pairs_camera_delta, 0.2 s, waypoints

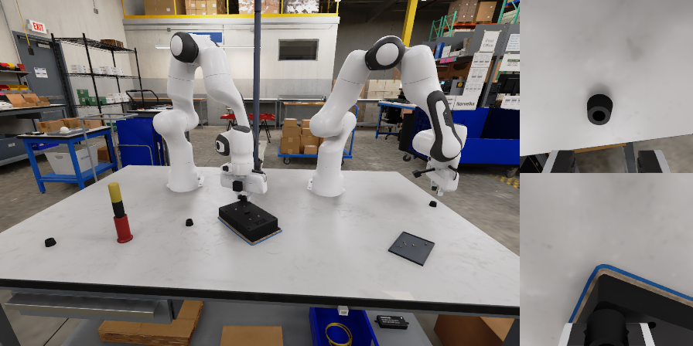R -67 99 979, 0 94 33, 89 15 -43, 25. L 764 74 1029, -1 94 34, 24 -33 92, 44. Camera 487, 1 -94 -34

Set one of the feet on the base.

R: position x=-1 y=+3 z=+0 rotation rx=-0.1 ry=+0.0 rz=-0.1 grip=-25 | L: position x=+0 y=+0 z=+0
